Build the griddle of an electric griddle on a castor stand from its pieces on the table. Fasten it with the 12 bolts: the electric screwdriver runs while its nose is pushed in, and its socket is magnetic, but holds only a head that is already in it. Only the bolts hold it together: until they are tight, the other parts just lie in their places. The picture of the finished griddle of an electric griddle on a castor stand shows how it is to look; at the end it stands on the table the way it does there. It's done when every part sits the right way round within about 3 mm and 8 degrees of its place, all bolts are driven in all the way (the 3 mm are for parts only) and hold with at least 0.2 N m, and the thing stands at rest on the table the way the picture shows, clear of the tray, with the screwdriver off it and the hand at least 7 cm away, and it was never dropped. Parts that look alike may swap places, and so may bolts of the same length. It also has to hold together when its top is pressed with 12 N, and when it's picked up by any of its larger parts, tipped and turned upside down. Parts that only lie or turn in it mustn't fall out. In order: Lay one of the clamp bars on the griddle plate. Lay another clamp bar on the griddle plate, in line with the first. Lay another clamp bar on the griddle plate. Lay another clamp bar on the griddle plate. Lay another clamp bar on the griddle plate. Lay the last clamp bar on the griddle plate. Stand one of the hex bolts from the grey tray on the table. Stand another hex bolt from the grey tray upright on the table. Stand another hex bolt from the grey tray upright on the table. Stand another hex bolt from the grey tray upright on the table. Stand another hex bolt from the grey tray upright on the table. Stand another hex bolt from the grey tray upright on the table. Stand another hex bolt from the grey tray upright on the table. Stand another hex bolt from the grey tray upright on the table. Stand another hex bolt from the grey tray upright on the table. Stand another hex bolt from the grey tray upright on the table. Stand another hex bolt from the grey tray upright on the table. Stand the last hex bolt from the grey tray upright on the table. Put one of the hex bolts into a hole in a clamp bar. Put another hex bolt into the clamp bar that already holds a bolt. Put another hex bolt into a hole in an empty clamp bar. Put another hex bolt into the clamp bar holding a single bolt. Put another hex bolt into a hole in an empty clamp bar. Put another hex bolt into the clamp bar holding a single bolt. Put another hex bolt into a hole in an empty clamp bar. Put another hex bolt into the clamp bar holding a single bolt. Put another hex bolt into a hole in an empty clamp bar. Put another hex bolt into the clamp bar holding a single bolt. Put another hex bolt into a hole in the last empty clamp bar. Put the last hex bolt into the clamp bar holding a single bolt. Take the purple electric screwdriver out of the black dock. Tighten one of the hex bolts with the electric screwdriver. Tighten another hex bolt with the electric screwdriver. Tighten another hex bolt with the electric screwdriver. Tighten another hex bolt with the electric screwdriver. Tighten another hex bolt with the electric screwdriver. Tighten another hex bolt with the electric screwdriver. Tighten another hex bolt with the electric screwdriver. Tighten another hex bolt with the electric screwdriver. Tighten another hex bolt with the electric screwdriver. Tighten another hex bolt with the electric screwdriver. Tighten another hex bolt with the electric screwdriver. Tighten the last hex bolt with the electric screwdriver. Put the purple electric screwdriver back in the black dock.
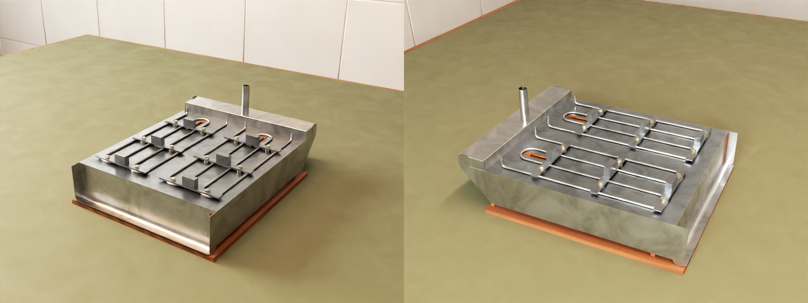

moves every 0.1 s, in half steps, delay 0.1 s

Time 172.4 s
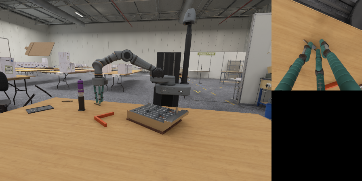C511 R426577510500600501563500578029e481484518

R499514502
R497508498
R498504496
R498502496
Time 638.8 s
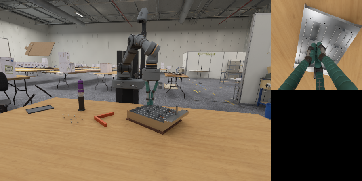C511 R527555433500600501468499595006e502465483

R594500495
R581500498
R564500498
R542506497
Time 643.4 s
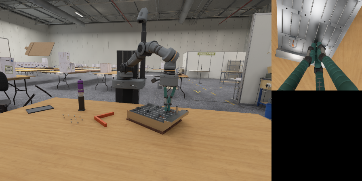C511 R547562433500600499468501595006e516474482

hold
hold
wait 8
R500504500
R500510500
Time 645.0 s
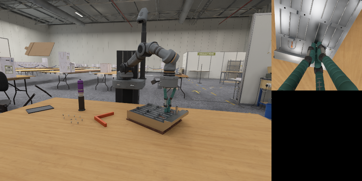C511 R547564433500600499468501595006e516475482

hold
hold
hold
hold
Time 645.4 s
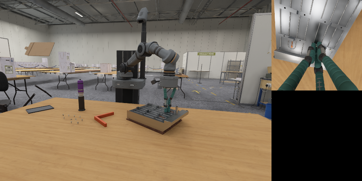C511 R547564433500600498468501595006e516475481

hold
hold
hold
hold
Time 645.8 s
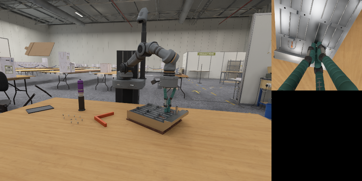C511 R547564433500600499468501595006e516475481

hold
hold
R500502500502500501500
hold
hold
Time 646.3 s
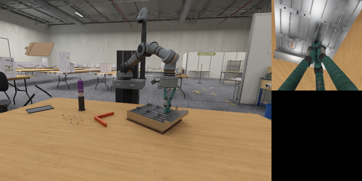C511 R547564433500600499468501595006e516475481

R501504498
hold
hold
hold
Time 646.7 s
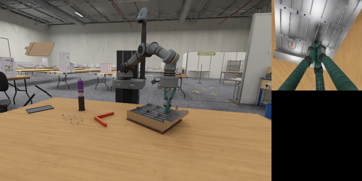C511 R547564433499600499468500595006e516476481

R502504501
hold
R500504503
R499504502
hold
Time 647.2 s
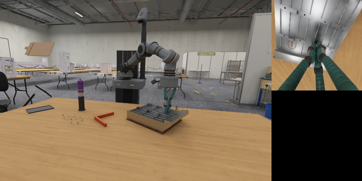C511 R547564433499600499468501595006e516475481

hold
R497504500
R500504500
hold
R500502500
hold
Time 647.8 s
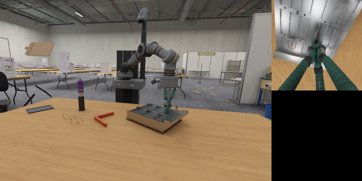C511 R547564433499600499468501595006e516475481

hold
R500500500500500500514
R500500500500500500506
hold
hold
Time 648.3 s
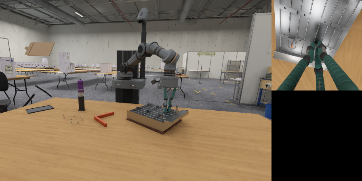C511 R547564433499600499468501595012e516475481

hold
R500496500
R500490500500500500522
R500482500
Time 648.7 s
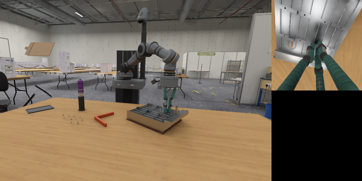C511 R547563433499600499468501595014e516475481

R500478500
R500480500
R502486501
R500492500
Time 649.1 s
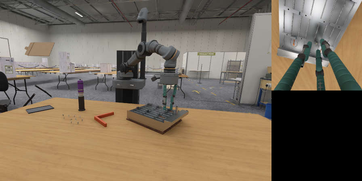C511 R547559433500600499468501595034e516474482

R500498500
hold
hold
hold
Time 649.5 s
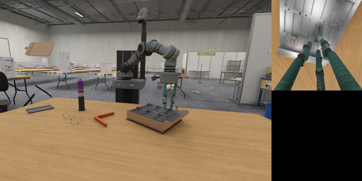C511 R547559433499600499468501595034e516474482

hold
hold
hold
hold
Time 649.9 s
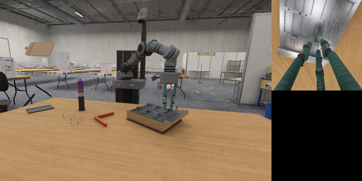C511 R547559433499600499468501595034e516474482

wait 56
R500498500
R500490500
R497484500
R488482499500502500500
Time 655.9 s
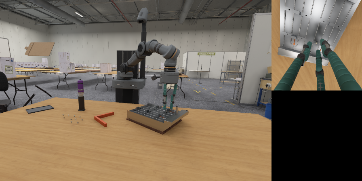C511 R547557433500600499468501595034e516473482

R476486499500506500500
R456492499500510500500
R437498498503514500500
R420500497501518498500
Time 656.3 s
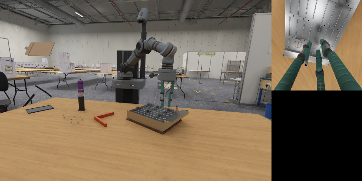C511 R542555433499600499472501596034e512470483

R405500496500522500500
R396500499500524500500
R396500499500522500500
R396500499502522501500
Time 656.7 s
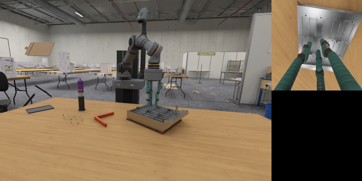C511 R519555432500600499490501600034e494461484

R394500498502524501500
R392500497502524501500
R394500498500522500500
R396500499500524500500
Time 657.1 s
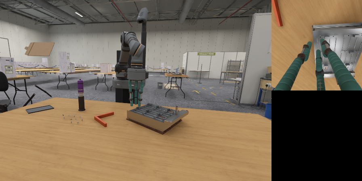C511 R495555432500600500508500600034e480457484

R396500499500524500500
R397500498502524501500
R395500496502524501500
R395500496500522500500
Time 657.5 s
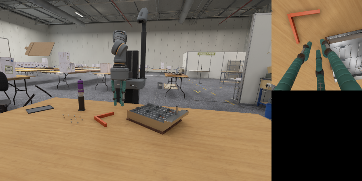C511 R472555431500600500526500597034e467456485

R396500499500522500500
R396498499500524500500
R395498496500524500500
R395500496500522500500
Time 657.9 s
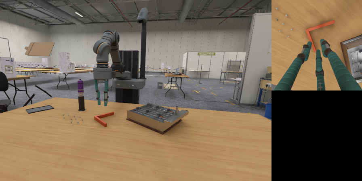C511 R449555431501600500543500590034e453458485

R395502496500522500500
R395500496500524500500
R402500497502522501500
R417504498502518501500
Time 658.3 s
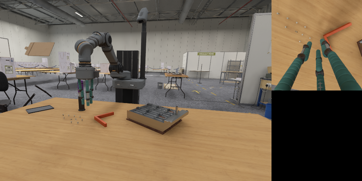C511 R429555430501600500556499583034e443461484

R433514500499516502500
R453528500499510502500
R471538498499506502500
R488546499
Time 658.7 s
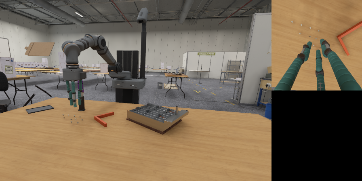C511 R413559430501600501566499575034e433468481

R497544500
R500530500
R501516498
R501508498
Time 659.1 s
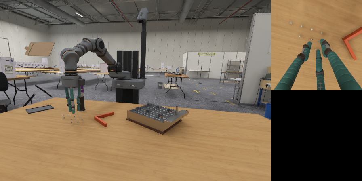C511 R412567430500600500566499575034e432470480

R500502500
hold
hold
B500502500
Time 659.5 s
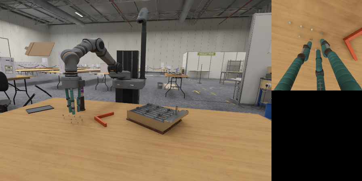C511 R412568430500600500566500575034e432470480

B500512500
B500525500
B500533500
B500528500
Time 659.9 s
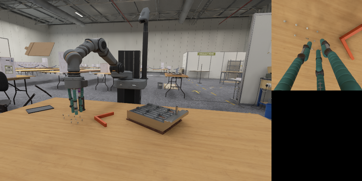C511 R421568428501600500566500575034e441470478

B500514500
hold
hold
hold
